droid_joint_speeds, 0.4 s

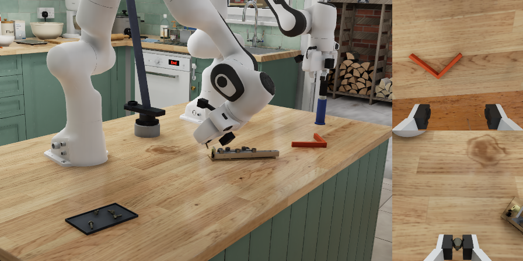R joints 10 22 11 125 10 75 14, 421 -186 867, -69 -2 -72, -3 100 -1, 11. L joints 27 -12 -36 144 -9 46 -8, 504 424 1002, 0 -1 -100, 10 99 -1, 62. Camera 1260 -1361 1295, -58 77 -27, 79 61 3

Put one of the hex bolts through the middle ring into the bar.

[0.25, 0.60, 0.17, -0.79, 0.02, 0.60, 0.22, 1.00, -0.25, -0.07, -0.22, -0.09, -0.10, 0.12, -0.37, 0.23]
